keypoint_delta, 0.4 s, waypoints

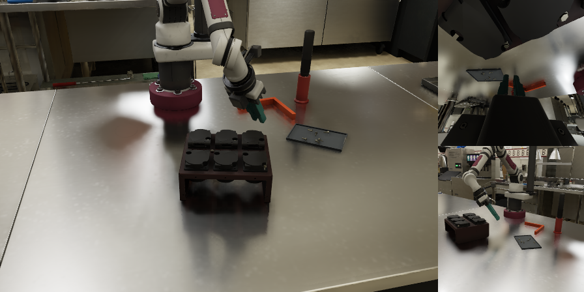R 101 437 886, 34 81 47, -80 0 60, 10. Camera 531, 0 51 86, 100 -1 0

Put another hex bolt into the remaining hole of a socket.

R635510584436542435430541425
